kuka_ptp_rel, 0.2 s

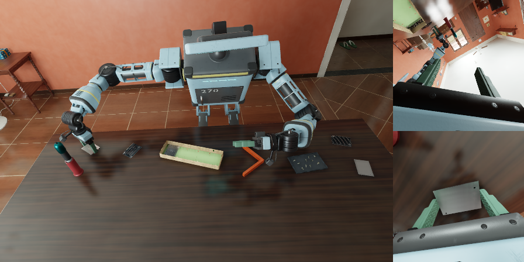R joints 104 95 -86 75 -84 76 13, 349 -721 16, 0 0 -100, -56 -83 0, 85. L joints 80 36 -44 96 -49 52 69, 542 45 201, 0 -100 0, 71 0 71, 72. Torso joints 320. Base. Camera 1164 -58 887, -72 -6 -69, -1 100 -8

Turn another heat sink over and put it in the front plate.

R: PTP_REL {A1 0.54, A2 0.69, A3 1.65, A4 0.84, A5 -0.63, A6 2.10, A7 0.35}
R: GRIP(72.0)
L: PTP_REL {A1 0.07, A2 -0.19, A3 -0.19, A4 0.04, A5 -0.17, A6 -0.24, A7 0.10}
